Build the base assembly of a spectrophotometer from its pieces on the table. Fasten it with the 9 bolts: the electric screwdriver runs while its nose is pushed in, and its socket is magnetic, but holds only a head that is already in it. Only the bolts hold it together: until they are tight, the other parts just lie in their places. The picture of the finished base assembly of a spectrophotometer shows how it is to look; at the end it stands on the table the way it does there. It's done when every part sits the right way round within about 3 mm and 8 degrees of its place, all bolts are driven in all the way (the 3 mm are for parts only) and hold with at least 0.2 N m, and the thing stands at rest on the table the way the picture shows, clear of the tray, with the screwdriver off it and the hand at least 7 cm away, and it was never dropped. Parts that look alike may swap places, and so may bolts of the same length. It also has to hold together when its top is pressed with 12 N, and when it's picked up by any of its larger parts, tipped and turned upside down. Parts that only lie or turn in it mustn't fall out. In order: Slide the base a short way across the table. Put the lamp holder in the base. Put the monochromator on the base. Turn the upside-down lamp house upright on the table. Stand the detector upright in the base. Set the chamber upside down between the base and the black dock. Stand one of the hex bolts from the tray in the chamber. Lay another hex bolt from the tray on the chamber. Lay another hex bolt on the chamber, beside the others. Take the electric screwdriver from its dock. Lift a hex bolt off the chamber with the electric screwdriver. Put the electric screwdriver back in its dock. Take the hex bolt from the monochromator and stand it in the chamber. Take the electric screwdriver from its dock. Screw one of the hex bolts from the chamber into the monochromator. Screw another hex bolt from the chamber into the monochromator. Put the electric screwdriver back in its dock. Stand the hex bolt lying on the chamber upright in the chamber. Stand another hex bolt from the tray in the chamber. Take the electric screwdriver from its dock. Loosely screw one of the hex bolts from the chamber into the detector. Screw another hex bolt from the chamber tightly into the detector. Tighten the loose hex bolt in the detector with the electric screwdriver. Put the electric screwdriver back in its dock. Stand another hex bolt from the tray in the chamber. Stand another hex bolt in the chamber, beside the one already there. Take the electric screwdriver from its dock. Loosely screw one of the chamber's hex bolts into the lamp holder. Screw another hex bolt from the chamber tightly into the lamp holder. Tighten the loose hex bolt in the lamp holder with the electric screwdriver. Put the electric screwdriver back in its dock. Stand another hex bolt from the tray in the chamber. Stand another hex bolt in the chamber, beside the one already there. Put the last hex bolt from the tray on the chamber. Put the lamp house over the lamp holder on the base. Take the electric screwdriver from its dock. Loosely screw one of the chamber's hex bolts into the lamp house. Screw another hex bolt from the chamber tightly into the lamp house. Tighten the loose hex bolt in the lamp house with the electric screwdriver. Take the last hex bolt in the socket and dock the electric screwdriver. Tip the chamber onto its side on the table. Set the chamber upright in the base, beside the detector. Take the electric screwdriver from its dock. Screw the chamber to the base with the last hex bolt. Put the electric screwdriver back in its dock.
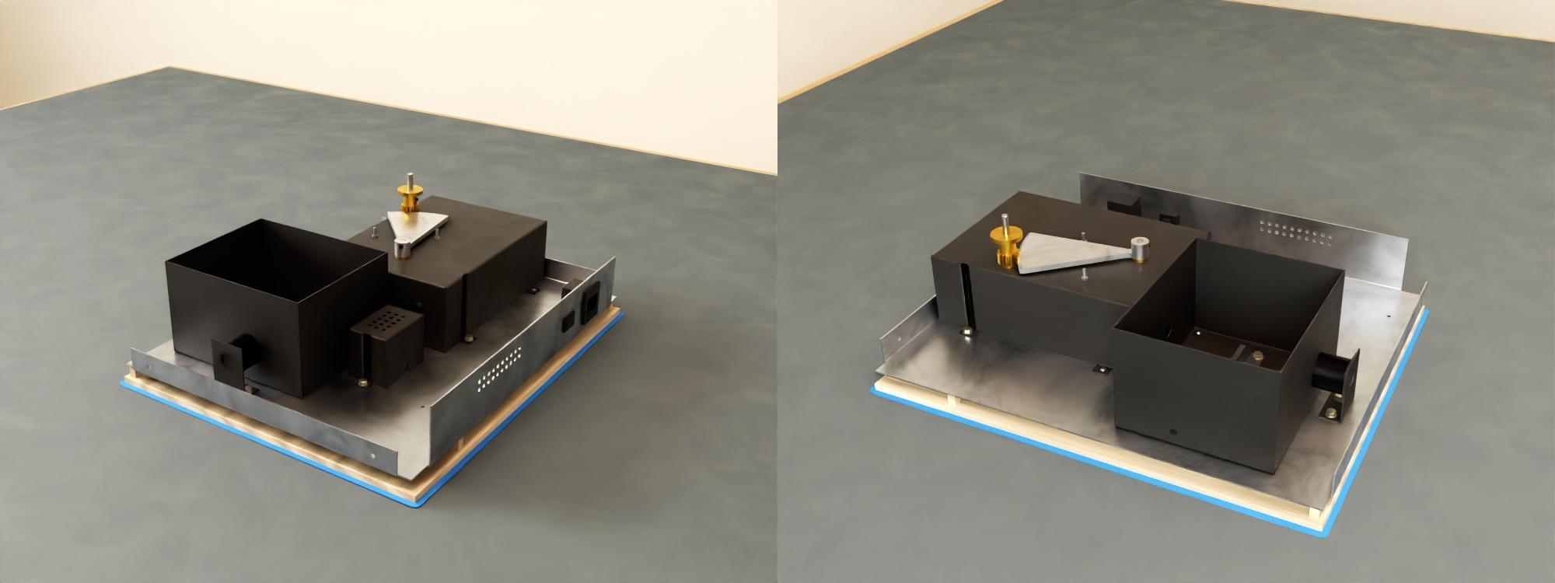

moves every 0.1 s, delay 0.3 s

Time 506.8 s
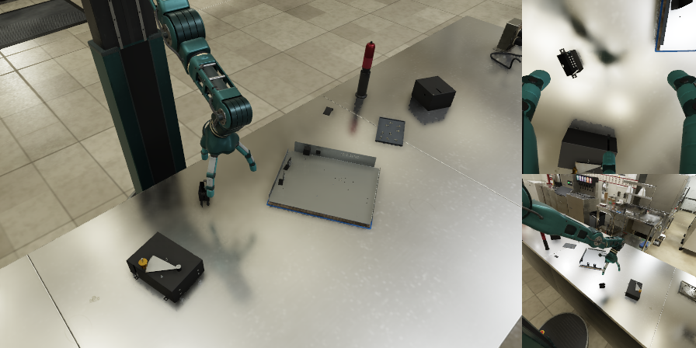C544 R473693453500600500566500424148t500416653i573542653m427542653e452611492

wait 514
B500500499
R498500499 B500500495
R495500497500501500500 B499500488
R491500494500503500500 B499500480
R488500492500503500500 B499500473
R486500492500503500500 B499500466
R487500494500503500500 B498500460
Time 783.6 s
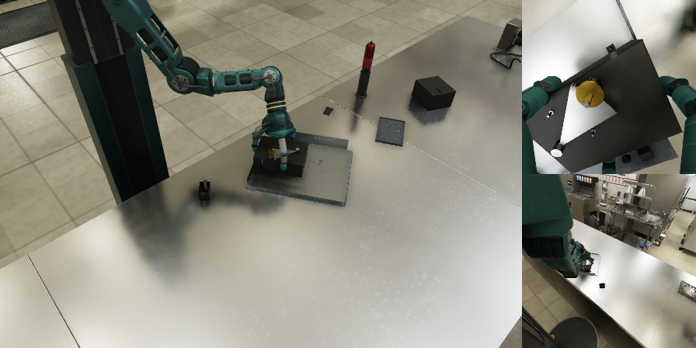C544 R512719502501600500474500597124t500429653i561535653m439535653e442660524

Rt498532500i474489501m537463495
Rt498532500i474489501m537462495
Rt498532500i474489501m537462495
Rt498532500i474489501m537463495
Rt498532500i474489501m536463495
Rt498532500i474489501m537463495
Rt498532500i474489501m537462495
Rt498532500i474489501m537462495
Rt498532500i474489501m537463495
Rt498532500i474489501m536463495
Rt498532500i474489501m537463495
Rt498532500i474489501m537462495
Rt498532500i475489501m537462495
Rt498532500i475489501m537463495
Rt498532500i474489501m536463495
Rt498532500i474489501m536463495
Rt498532500i474489501m537462495
Rt498532500i475489501m537462495
Rt498532500i475489501m537462495
Rt498532500i475489501m536463495
Rt498532500i474489501m536463495
Rt498532500i474489501m537462495
Rt498532500i475489501m537462495
Rt498532500i475489501m537462495
Rt498532500i475489501m536463495
Rt498532500i475489501m536463495
Rt498532500i475489501m537462495
Rt498532500i475489501m537462495
Rt498532500i475489501m537462495
Rt498532500i475489501m536463495
Rt498532500i475489501m536463495
Rt498532500i475489501m537462495
Rt498532500i475489501m537462495
Rt498532500i475489501m537462495
Rt498532500i475489501m536463495
Rt498532500i475489501m536463495
Rt498532500i475489501m536462495
Rt498532500i475489501m537462495
Rt498532500i475489501m537462495
Rt498532500i475489501m536462495
Rt498532500i475489501m536463495
Rt498532500i475489501m536462495
Rt498532500i475490501m537462495
Rt498532500i475490501m537462495
Rt498532500i475490501m536462495
Rt498532500i475490501m536463495
Rt498532500i475490501m536463495
Rt498532500i475490501m537462495
Rt498532500i475490501m537462495
Rt498532500i475490501m536462495
Rt498532500i475490501m536463495
Rt498532500i475490501m536463495
Rt498532500i475490501m537462495
Rt498532500i475490501m537462495
Rt498532500i475490501m536462495
Rt498532500i475490501m536463495
Rt498532500i475490501m536462495
Rt498532500i475490501m537462495
Rt498532500i475490501m537462495
Rt498532500i475490501m536462495
Rt498532500i475490501m536463495
Rt498532500i475490501m536462495
Rt498532500i475490501m537462495
Rt498532500i475490501m537462495
Rt498532500i475490501m536462495
Rt498532500i475490501m536463495
Rt498532500i475490501m536462495
Rt498532500i475490501m536462495
Rt498532500i475490501m536462495
Rt498532500i475490501m536462495
R499500500t498532500i475490501m536462495
Rt498532500i475490501m536462495
R499501500t498532500i475490501m536462495
Rt498532500i475490501m536462495
Rt498532500i475490501m537462495
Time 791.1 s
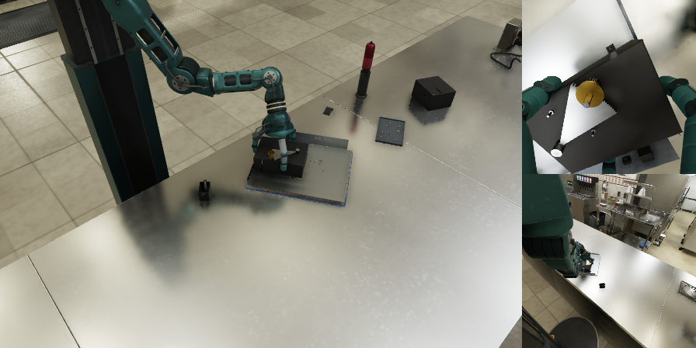C544 R512719502501600500474500597124t500429653i561535653m439535653e441661524

Rt498532500i475490501m537462495
Rt498532500i475490501m536462495
Rt498532500i475490501m536462495
Rt498532500i475490501m537462495
Rt498532500i475490501m537462495
Rt498532500i475490501m537462495
R500501500t499518502i486494502m522479501
Rt500502500i499499500m502498500
Rt500499500i501500500m499500500
Rt500499500i501501500m499501500
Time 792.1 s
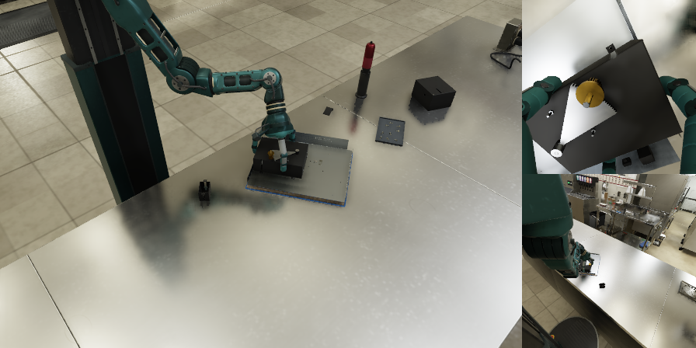C544 R512719502501600500474500597124t500429653i561535653m439535653e441661524

R500500500t500499500i502501500m499501500
Rt500498500i502501500
Rm499501501
Ri500500501
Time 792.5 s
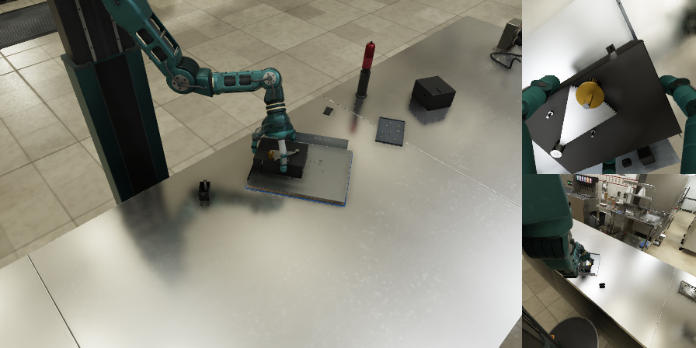C544 R512720502501600500474500597131t500426653i564537653m436537653e441661524

Rt500495500i503502500m496502500
Rt500490500i508505500m493504500
Rt500492500
hold
Rm499501500
hold
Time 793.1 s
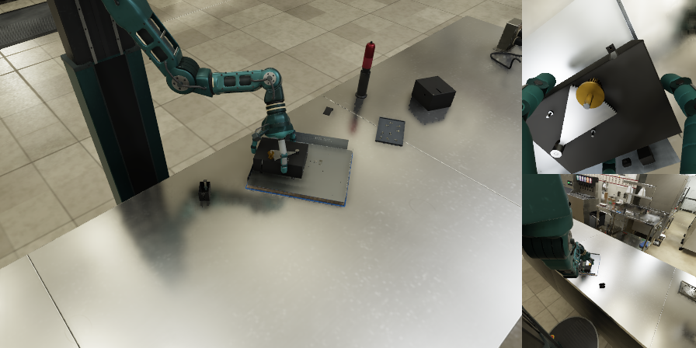C544 R512720502501600500474500597146t500418653i570540653m430541653e441661524

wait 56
R500498500
R500495500
R500489500
R499483500
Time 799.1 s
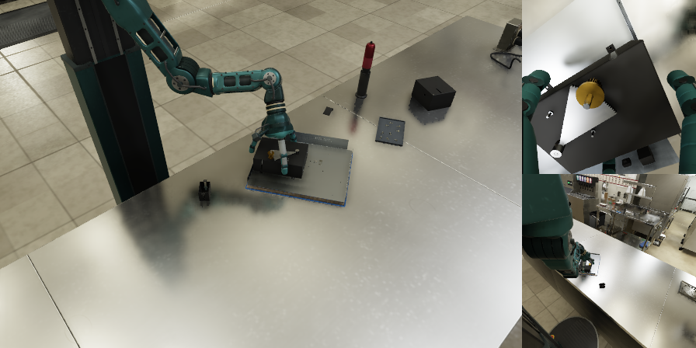C544 R512719502501600500474500597148t500416653i572542653m427542653e441661524

R499477500
R499471500
R500469500
R500474500
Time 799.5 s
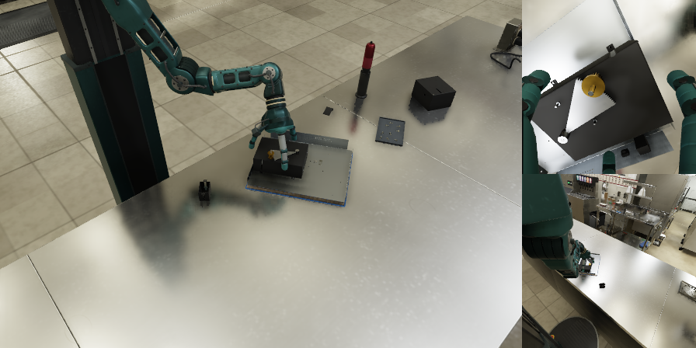C544 R512713502501600500474500597148t500416653i572542653m427542653e441661524

R500482500
R500491500
hold
hold
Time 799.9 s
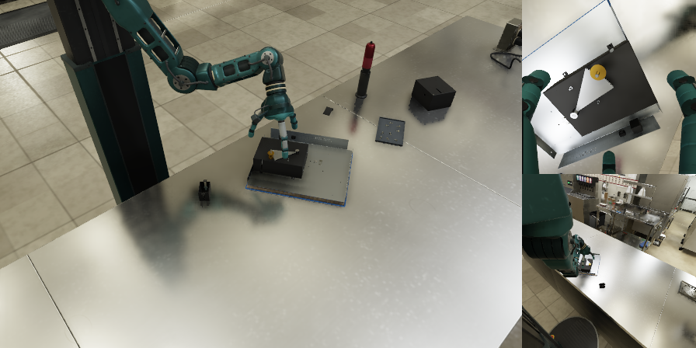C544 R512701502501600500474500597148t500416653i572542653m427542653e443660524

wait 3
R500501500500501500500
Re499492500
Re498488500
Re498486500
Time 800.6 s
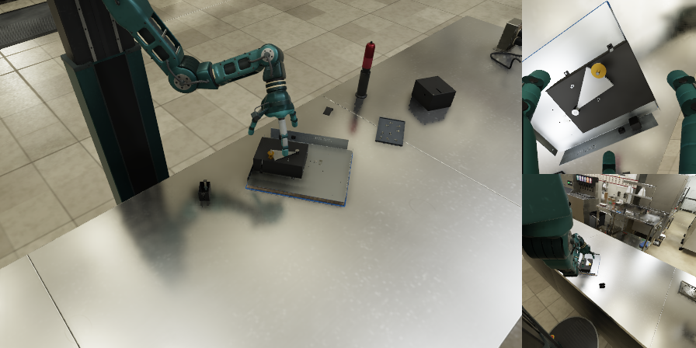C544 R512701502501600500474500597148t500416653i572542653m427542653e443660524

Re497487500
Re497484500
R500501499e498483500
Re498481500
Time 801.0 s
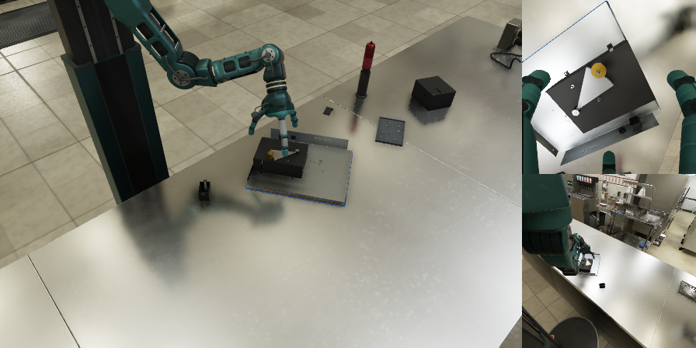C544 R512701502501600500475500597148t500416653i572542653m427542653e442654524

Re498480500
Re499479500
Re500479500
Re500479500
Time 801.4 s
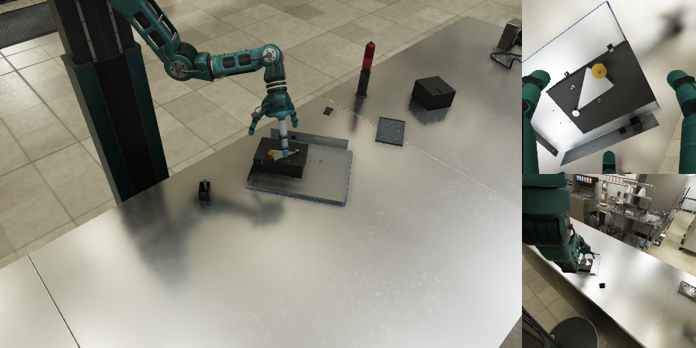C544 R512701502501600500475500597148t500416653i572542653m427542653e442646524

Re501480500
Re502481500
R500499500e502484500
Re502486500
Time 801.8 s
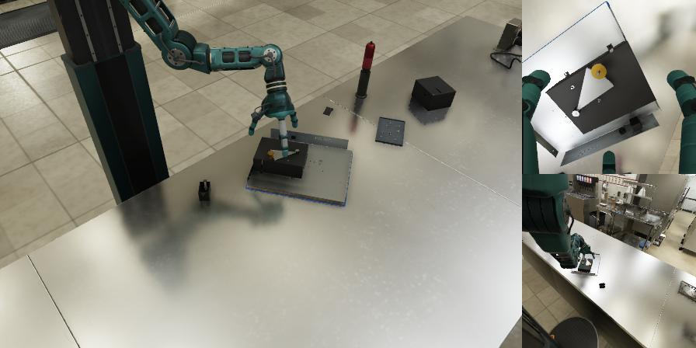C544 R512701502501600500475500597148t500416653i572542653m427542653e442637524

hold
Re501492500
hold
hold
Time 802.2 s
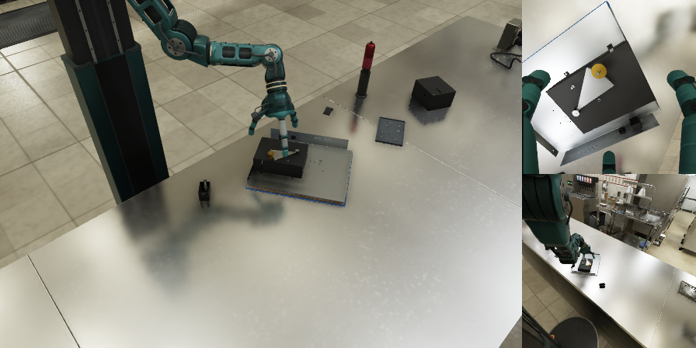C544 R512701502501600500475500597148t500416653i572542653m427542653e443631524

hold
hold
hold
hold
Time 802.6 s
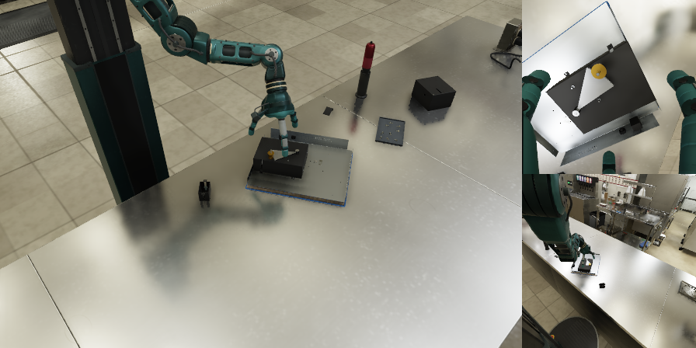C544 R512701502501600500475500597148t500416653i572542653m427542653e443629524

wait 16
R498499499500501500500t500504500i497498500m503498500
R494498496501504500500t500507502i492496503m508495503
R488498492501508499500t500514504i482490505m518489505
R482497488501512498500t500524504i469482504m531482504
R478496485501515498500t500522502i471483502m529483502
R476497483501517498500t500523500i470483498m530483498
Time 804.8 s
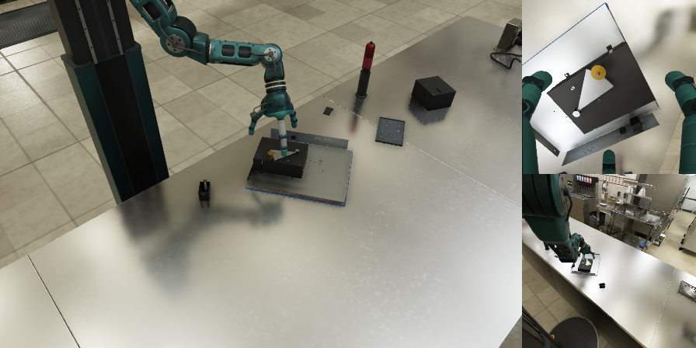C544 R510700501501600501479500598141t500421654i568539654m432539654e441631523

R474498483501518498500t500512498i486492497m514492497
R474500484502518498500t500495496i511506495m489506495
R474502485502518498500t500481496i509505496m491505496
R474504485502518498500t500487497
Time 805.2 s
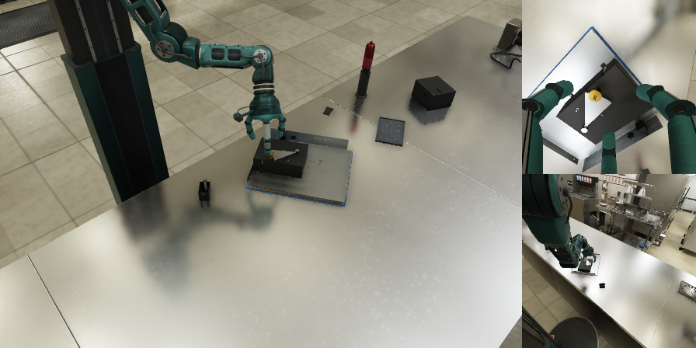C544 R501699494505600501502498600069t500449657i533519657m467519657e432634522

R473507484501518499500t500500499i496498499m504498499
R472509484501518501500t500512500
R472510485501518502500t500516500i496497500m504497500
R472512485501518502500t500512500i495497500m505497500
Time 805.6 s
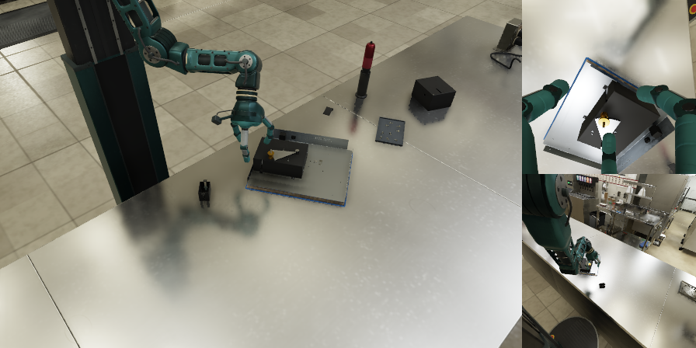C544 R489700488509600502529495596087t500436653i540523653m460523653e425637521

R472513484501518502500t500512500
R472514484501518503500t500508500i499500500m501500500
R473515485500518503500t500506499i491495498m509495498
R473515485500518503500t500515496i479488493m521488493
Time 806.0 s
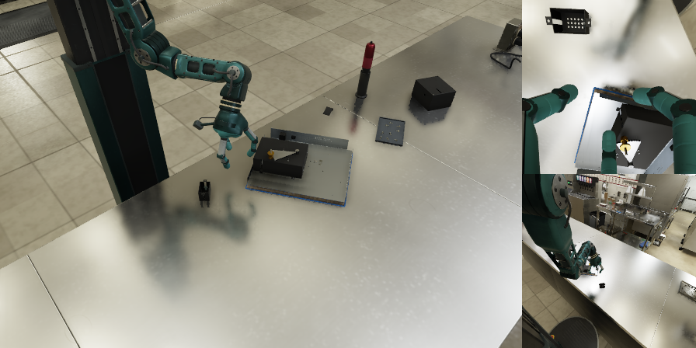C544 R477705482508600502554494584068t500452653i535520653m465520653e420638519

R473514485501518503500t500523492i470483486m530482486
R474513486501517503500t500501501i506504502m494504502
R477512488500515502500
R482510491500511502500
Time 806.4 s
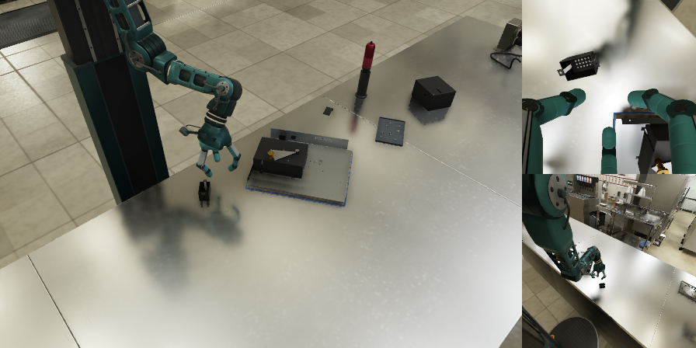C544 R465711475505600501574496567039t500466650i521512649m479512649e419638517

R488507494500507502500
R495503497i503502500m497502500
R499500499500501500500
R500499500
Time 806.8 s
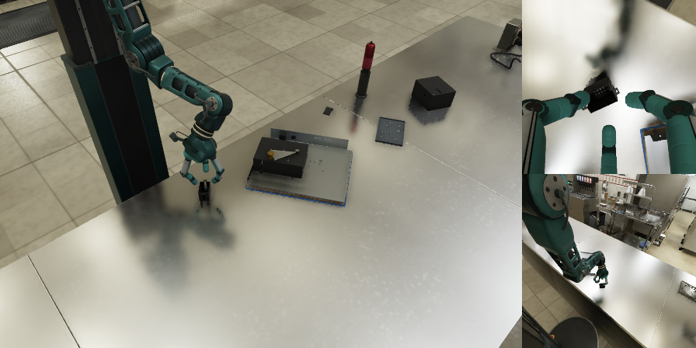C544 R456716471502600502586497551055t500463652i530518653m469518653e418638515

hold
hold
hold
hold
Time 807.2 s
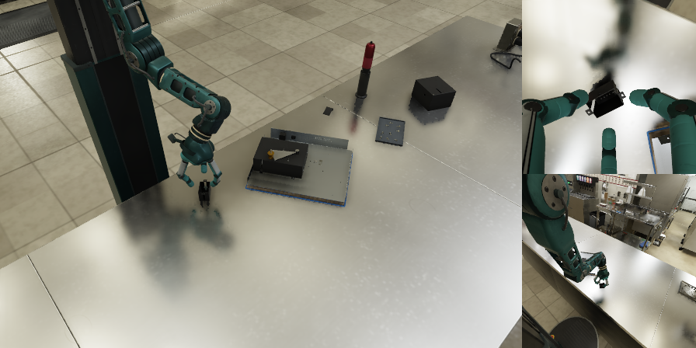C544 R455716471502600502587498549058t500463652i532519652m468519652e418638515

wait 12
R501505501499500501500
R501513502498501501500
R502519503498501501500
R501522501
R501519500
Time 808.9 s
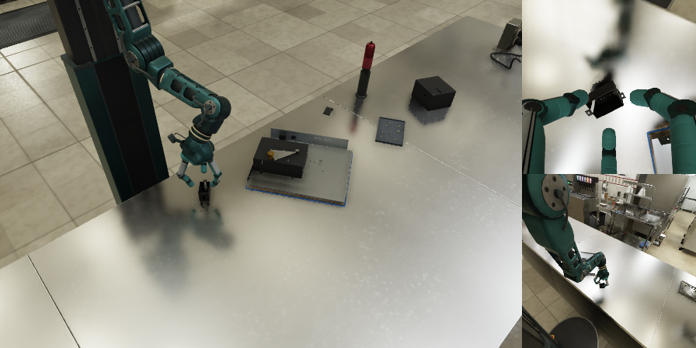C544 R455718471501600501587499549058t500463652i532519652m468519652e419638514

R500514500
R500508500
hold
R500501500
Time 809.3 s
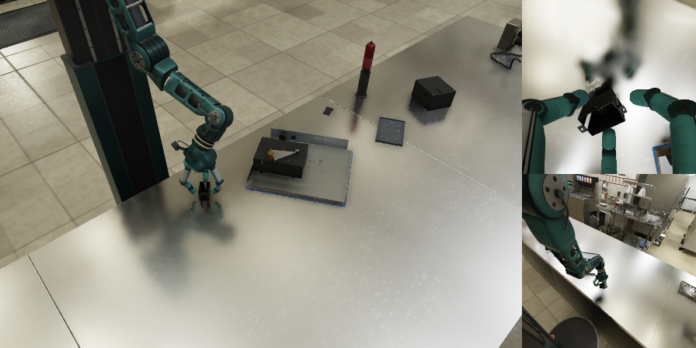C544 R455727471500600499588500548058t500463652i532519652m468519652e423636512

hold
hold
Rt500503500i498499500m502499500
Rt500505500i496498500m504498500
